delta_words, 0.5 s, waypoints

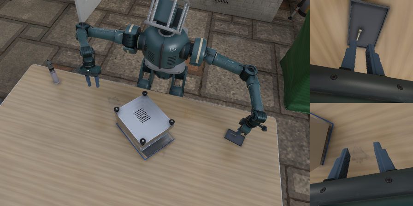R -306 1126 929, 10 93 -36, -94 21 27, 46. L 585 1255 709, -16 98 11, -56 0 -83, 19. Base. Camera 1332, 5 81 58, 100 -6 0

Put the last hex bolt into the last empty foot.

R right 0 L right 10 down 58 tipnear 1 cw 4 tipright 1 open 10
